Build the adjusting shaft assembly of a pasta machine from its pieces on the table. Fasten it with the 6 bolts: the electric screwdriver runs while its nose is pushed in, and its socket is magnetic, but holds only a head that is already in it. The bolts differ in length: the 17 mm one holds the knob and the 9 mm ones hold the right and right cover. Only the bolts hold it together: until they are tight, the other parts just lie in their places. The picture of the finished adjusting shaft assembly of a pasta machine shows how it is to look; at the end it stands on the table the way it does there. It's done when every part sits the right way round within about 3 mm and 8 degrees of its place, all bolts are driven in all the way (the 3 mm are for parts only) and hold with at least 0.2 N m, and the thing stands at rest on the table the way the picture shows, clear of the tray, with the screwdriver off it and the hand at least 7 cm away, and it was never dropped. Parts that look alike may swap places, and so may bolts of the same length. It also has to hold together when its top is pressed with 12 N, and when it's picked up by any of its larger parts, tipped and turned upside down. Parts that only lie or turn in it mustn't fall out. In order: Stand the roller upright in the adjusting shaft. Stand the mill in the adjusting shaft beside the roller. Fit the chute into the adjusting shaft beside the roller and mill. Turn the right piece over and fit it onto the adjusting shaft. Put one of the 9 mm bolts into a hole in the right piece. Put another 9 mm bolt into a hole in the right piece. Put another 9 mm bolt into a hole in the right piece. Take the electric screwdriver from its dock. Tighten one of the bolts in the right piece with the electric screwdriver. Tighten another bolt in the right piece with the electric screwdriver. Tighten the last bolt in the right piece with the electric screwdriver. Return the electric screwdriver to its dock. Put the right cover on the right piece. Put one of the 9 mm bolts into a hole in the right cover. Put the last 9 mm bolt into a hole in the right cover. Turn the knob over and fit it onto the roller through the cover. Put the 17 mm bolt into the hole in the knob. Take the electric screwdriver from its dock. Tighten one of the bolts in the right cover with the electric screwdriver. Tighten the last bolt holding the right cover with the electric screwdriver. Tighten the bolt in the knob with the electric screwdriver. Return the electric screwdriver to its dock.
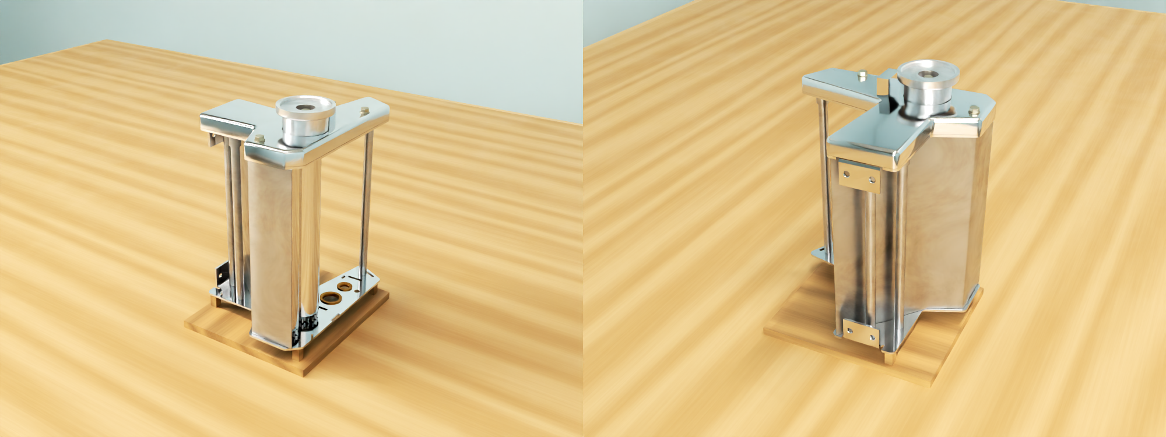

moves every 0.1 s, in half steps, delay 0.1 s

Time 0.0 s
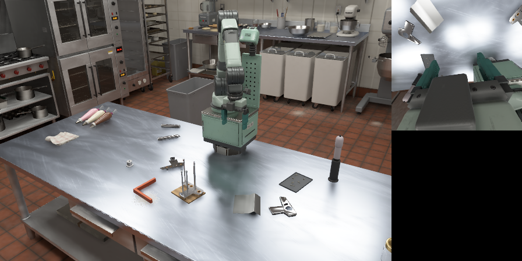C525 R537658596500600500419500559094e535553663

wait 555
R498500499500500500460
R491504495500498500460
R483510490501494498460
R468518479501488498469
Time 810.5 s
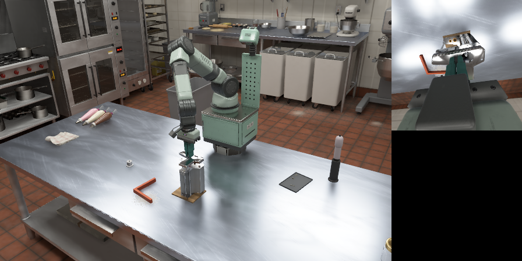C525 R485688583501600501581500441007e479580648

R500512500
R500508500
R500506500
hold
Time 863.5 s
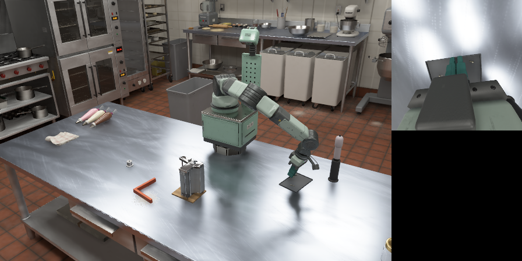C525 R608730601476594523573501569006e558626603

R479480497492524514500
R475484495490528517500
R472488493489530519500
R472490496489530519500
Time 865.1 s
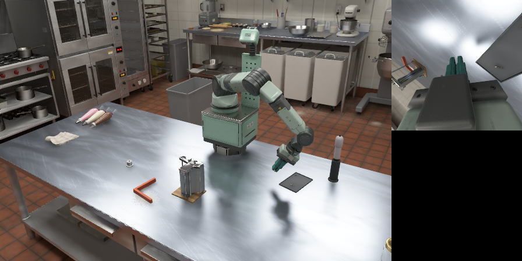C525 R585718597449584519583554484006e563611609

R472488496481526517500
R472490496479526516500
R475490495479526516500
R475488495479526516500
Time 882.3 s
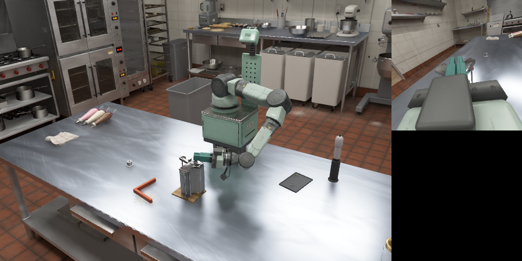C525 R490687580401491511511498599006e592641620

R501502498
R500502500500500500500
hold
hold
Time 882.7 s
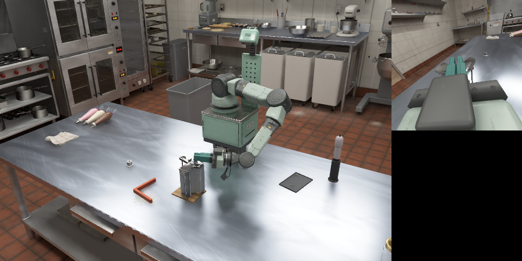C525 R490687580401492511511498599006e592641620

hold
R499500502
hold
R498500499
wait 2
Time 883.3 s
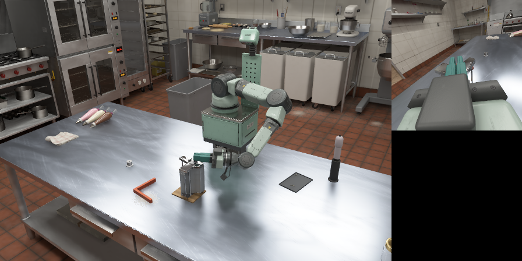C525 R490687580401492511511498599006e592641620

R501502498
hold
R502502501
hold
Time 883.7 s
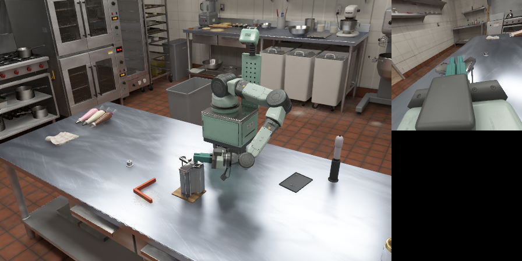C525 R490687580401492511511498599006e592641620

hold
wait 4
Re518534517
R500502500
R501506498
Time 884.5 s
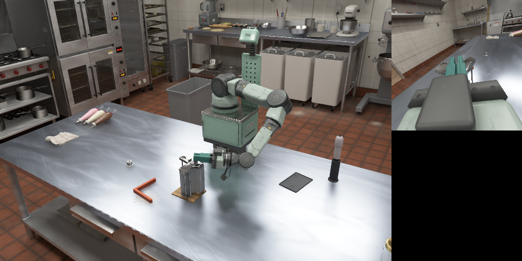C525 R490687580401492511512498599006e594644621

R500506500
R499506502
R499506502
R500506500
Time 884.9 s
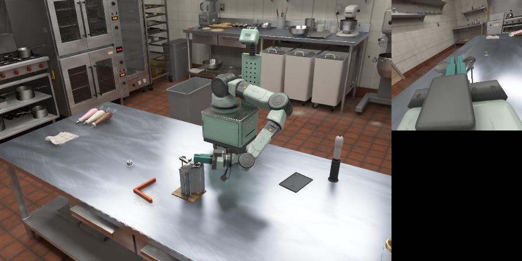C525 R490688580401492511511498599006e594646622

R500500500
hold
hold
hold
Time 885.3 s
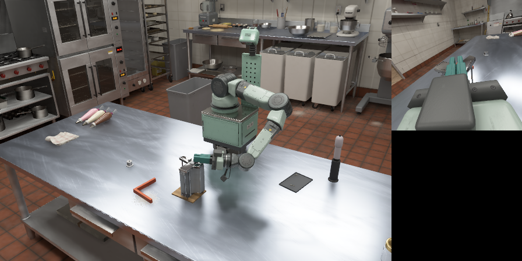C525 R490689580401492511511498599006e594646622

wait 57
R500500500500500500515
R500500500500500500504
hold
R500498500
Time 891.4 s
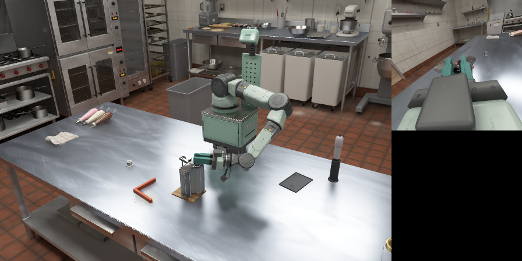C525 R490689580401492511511498599021e594646622

R503496499
R510488499
R517478498501500498504
R522472499505502496500
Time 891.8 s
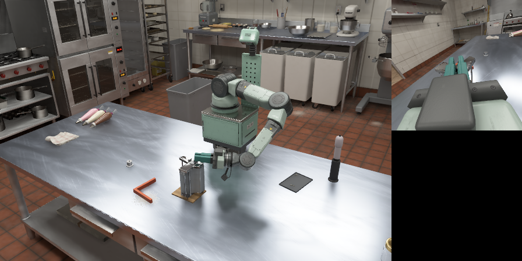C525 R491687580401492511511498599010e595645622

R522472499507506492500
R516478500511510485500
R508486502516512479500
R501496503518514476500
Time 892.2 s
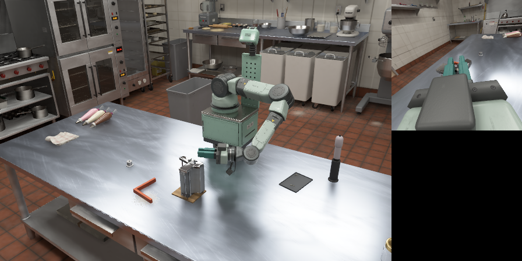C525 R495681580401500516516490598014e595636623

R497502505519514474500
R495504504519512471500
R495504504520512470500
R495504504518512469500
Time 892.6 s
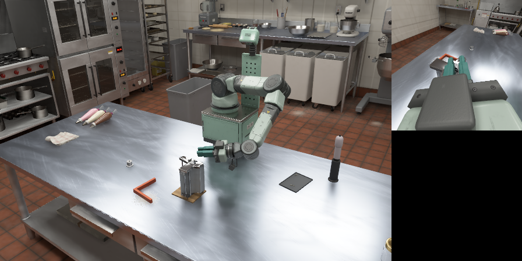C525 R495682581405516527521472594014e588623619

R496504502517510470500
R495502504516508468500
R497504505515506465500
R498504503514506467500
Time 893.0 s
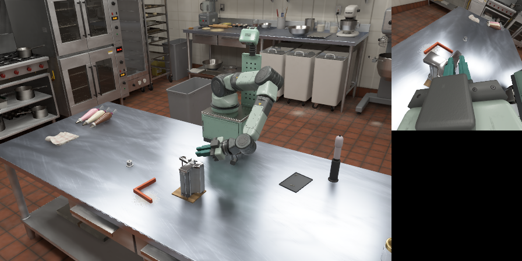C525 R494682582413534536519455587014e578612615

R497504501514504467500
R496504502511502465500
R498504503509502464500
R498504503509500464500
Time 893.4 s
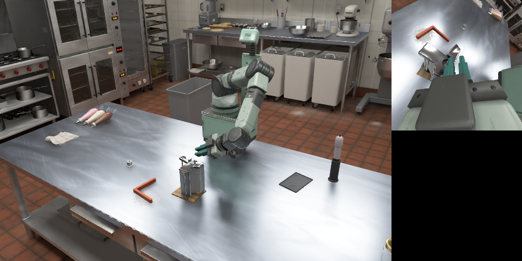C525 R493683583425551542507443582014e567602614

R497502501509498464500
R497502501506496465500
R497502501502494464500
R499504502500494463500
